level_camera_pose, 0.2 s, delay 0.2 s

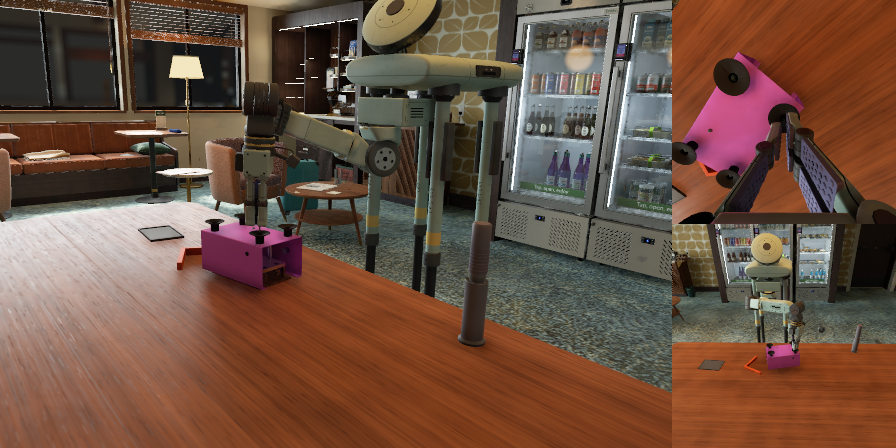R -162 259 1098, -5 100 1, 0 1 -100, 5. Base. Camera 419, 1 24 97, 100 -2 0
R459565524495600501500501400005 B500500500

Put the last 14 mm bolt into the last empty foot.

R459568524495600501500501400003
